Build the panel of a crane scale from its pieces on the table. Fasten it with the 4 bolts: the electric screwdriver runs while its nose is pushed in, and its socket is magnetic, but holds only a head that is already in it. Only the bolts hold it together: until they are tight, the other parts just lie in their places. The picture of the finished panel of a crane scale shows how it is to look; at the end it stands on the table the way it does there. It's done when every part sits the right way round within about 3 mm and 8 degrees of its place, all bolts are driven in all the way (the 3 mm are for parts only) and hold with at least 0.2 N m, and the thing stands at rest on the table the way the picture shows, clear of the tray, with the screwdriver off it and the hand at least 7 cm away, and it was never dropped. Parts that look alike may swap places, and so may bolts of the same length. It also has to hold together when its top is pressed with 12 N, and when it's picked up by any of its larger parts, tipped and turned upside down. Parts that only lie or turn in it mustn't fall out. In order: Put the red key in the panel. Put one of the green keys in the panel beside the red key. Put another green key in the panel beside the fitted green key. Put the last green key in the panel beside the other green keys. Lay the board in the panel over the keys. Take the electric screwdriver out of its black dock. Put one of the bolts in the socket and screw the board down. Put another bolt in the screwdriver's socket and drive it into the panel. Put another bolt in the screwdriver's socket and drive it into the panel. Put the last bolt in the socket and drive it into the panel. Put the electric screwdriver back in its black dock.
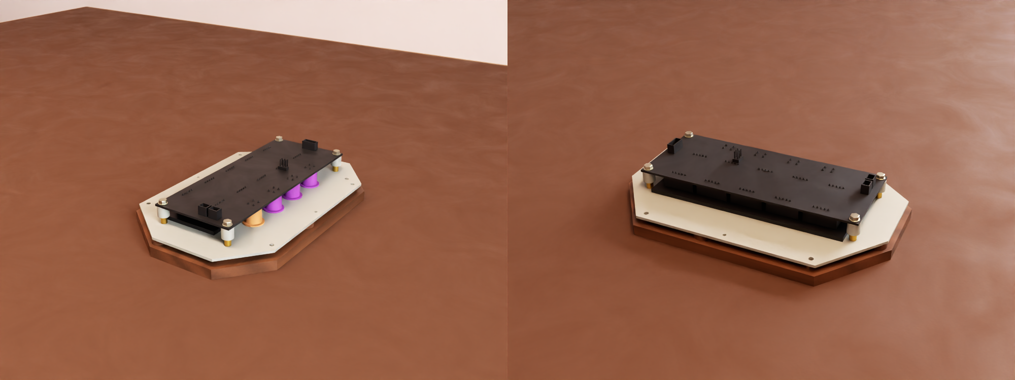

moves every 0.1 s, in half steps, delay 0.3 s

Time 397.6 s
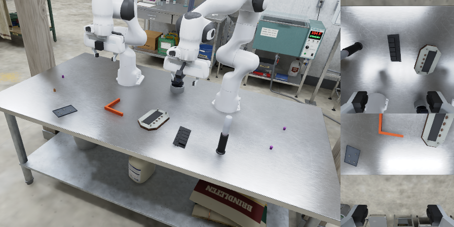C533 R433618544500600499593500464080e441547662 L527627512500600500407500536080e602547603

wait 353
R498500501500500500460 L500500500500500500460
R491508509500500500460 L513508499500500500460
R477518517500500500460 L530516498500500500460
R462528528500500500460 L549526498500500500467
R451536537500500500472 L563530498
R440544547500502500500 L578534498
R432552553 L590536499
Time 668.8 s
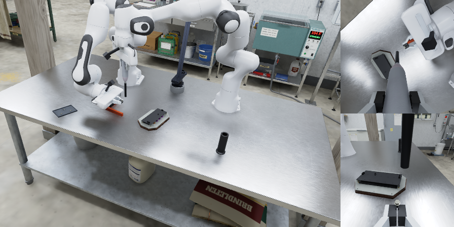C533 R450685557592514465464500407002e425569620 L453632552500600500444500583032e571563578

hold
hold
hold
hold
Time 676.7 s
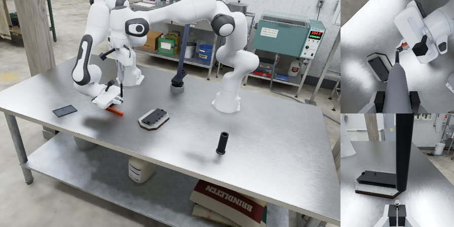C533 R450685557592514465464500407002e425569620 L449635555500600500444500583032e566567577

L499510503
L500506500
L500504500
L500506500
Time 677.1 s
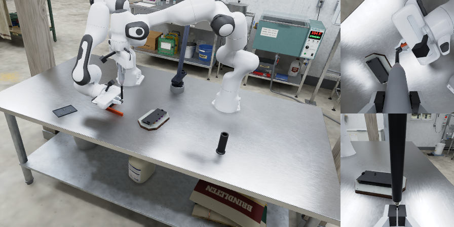C533 R450685557592514465464500407002e425569620 L449639556500600500444500583032e566567577

L500506500
L500506500
L500508500
L500510500
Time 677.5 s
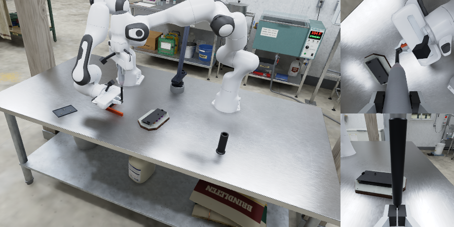C533 R450685557592514465464500407002e425569620 L449640556500600500444500583032e566567576

L500512500
L502514499
hold
hold
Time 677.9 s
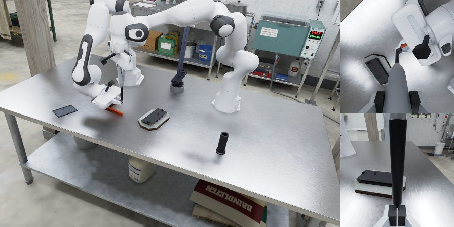C533 R450685557592514465464500407002e425569620 L449641556500600500444500583032e566567576

hold
L501504502
L500500500
L500498500
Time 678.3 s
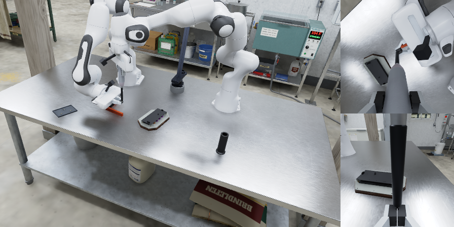C533 R450685557592514465464500407001e425569620 L449642556500600500444500583032e566568576

L500498500
L501498502
hold
hold
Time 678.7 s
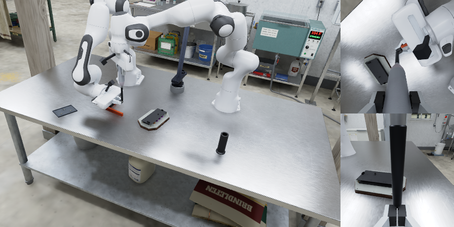C533 R450685557592514465464500407001e425569620 L449641556500600500444500583032e566567576

hold
hold
hold
hold
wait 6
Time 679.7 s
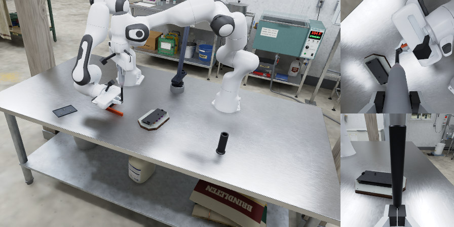C533 R450685557592514465464500407001e425569620 L449641556500600500444500583032e566567576

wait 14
R500500500500500500514
R500500500500500500511
hold
hold
hold
hold
hold
hold
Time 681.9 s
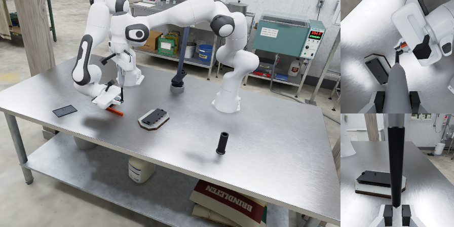C533 R450685557592514465464500407012e425569620 L449641556500600500444500583032e566567576

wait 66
R494500501 L502496499
R488500503 L505494498
R477500508 L513490494
R473500508498500501503 L521488493
R466502487492498506500 L537494499
R465504461482496515500 L552506507
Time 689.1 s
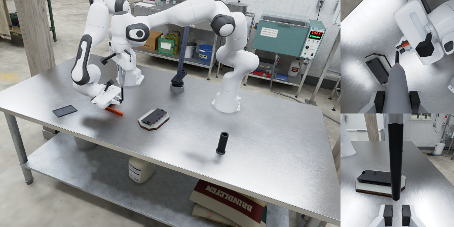C533 R448685558592514465464500407012e424569620 L450640556500600500444500583032e566567576

R466504454473494523495 L571514516
R472506458463492530500 L585514523
R475506463457488535500e514500496 L592514524
R476506467454486538500 L596516523
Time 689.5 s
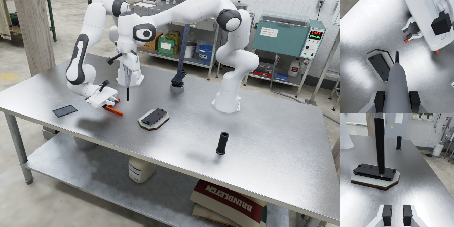C533 R441685553592517465467489406015e422570619 L459641557500600500444500583032e572562579

R473504468455484540500 L598518524499500498500
R470504472455482540500 L601518525
R468504477455480540500 L602520526
R467504480455478540500 L601522525
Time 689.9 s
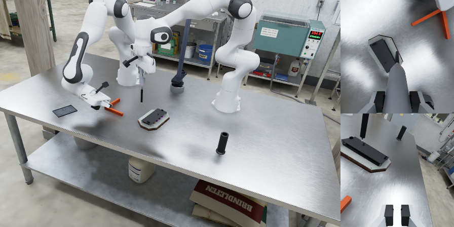C533 R435687546589530466483452414010e424571618 L478644562499600500444499583032e585552593

R463506486456474539500 L591522522
R461506491458472539500 L579522519
R459508497458472539500 L559524515499500498500
R460508498458470539500 L542524512
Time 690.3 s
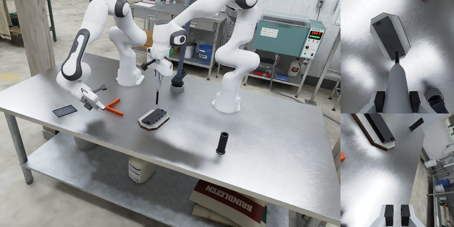C533 R427688541583546469519423439010e425570619 L502650568499600500444500583032e597548620

R461510502460466538500 L522522505
R463510506462464537500 L506518504
R462508508464462536500 L498510501500500500500
R461508511465462535500
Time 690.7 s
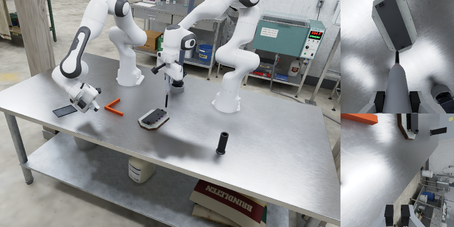C533 R419690540576557470549419468010e425570619 L512655570500600500444500583032e601548626

R461506511467460534500e511494504 L500500500
R462506513467458534500
R465506514469456534500
R464508516472454535500
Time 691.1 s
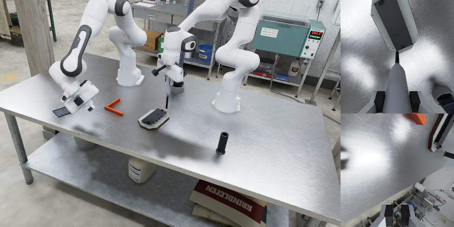C533 R411691542567569474573432507010e425569620 L512657570500600500444500583032e601548625

R466508517474452534500
R465508520475452531500
R464508523476450530500
R464506523479450531500
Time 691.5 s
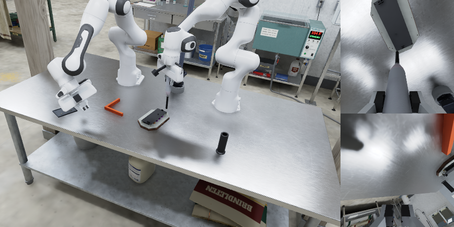C533 R402693545555581479577461552010e427567622 L512657570500600500444500583032e601548625

R465506520481448531500
R468506521483446530500
R468506521485446529500
R466504522485444529500
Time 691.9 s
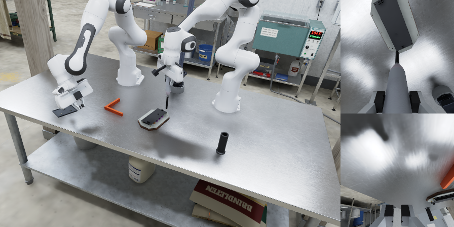C533 R394694550543589483556488582010e427566623 L512657570500600500444500583032e601548625

R465506525487444525500
R466504522489444525500
R468506521492444526500e506498499
R468506521494444525500
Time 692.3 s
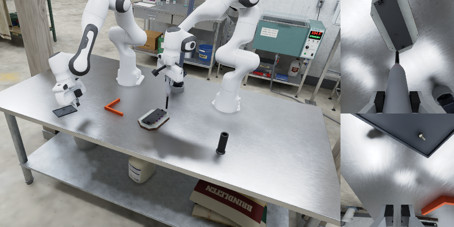C533 R388695554531594488523505597010e426565625 L512657570500600500444500583032e601548625

R470508520497446523500
R469506518498450521500 L500498500
R472508517499452518500
R471506518501456517500
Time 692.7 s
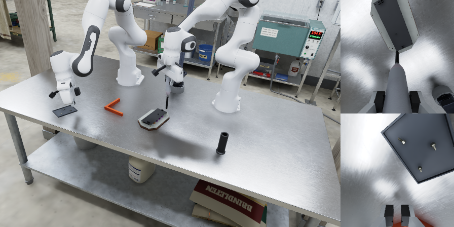C533 R381696558518598492479512597010e427564625 L512657570500600500444500583032e601548625

R471506519502460514500
R468508521502464514500
R461512526503468512500 L500498500
R458514528503474507500
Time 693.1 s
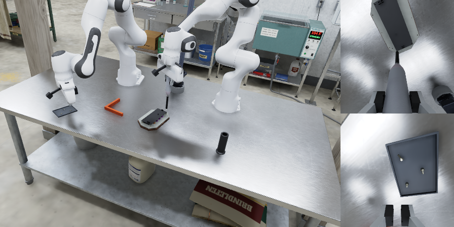C533 R374697562506600497442506581010e425564625 L512657570500600500444500583032e601548625

R466518522502486504500
R483522510501496502500e495514485
R497516503
hold
